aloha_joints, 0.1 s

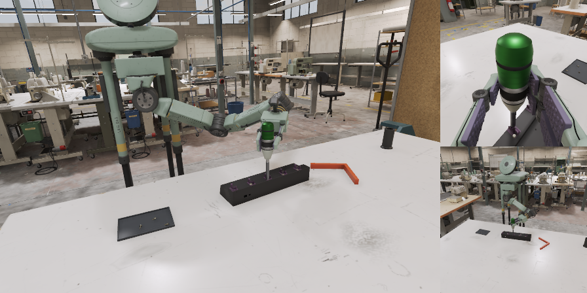R joints -79 62 55 81 67 74 55, 793 269 176, 67 -67 -31, -71 -71 0, 37. Torso joints 612. Base. Camera 1391 -131 429, -87 36 -34, 40 92 -6
[-1.384, 1.075, 0.953, 1.416, 1.174, 1.288, 0.967, 0.31, 0.612, 0.000, 0.000, 0.000]

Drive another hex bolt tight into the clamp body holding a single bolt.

[-1.383, 1.079, 0.956, 1.414, 1.173, 1.294, 0.959, 0.17, 0.611, 0.000, 0.000, 0.000]
